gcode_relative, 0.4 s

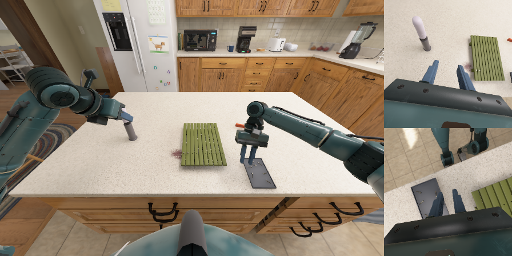R 440 -222 84, -45 11 -89, 16 99 5, 22. L 491 246 262, 64 -11 -76, -17 -98 0, 45. Base. Head 0 39. Camera 115 0 518, 78 0 -63, 0 -100 0

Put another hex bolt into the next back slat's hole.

T1 G91 G1 X-9.2 Y-37.3 Z-31.0 A-0.7 B9.5 C-3.3 S22.4
